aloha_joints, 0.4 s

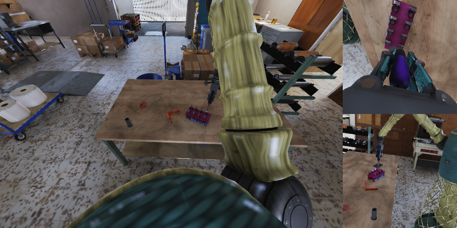R joints 131 15 -39 98 34 -39 81, 626 -659 1033, 1 0 -100, 58 -82 0, 29. Torso joints 770. Base. Head -27 47. Camera 122 -37 1618, 61 -31 -73, -45 -89 0
[2.283, 0.262, -0.676, 1.718, 0.589, -0.675, 1.406, 0.26, 0.770, 0.000, 0.000, 0.000, -0.471, 0.819]

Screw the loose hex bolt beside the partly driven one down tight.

[2.281, 0.263, -0.673, 1.721, 0.591, -0.670, 1.404, 0.13, 0.770, 0.000, 0.000, 0.000, -0.471, 0.819]
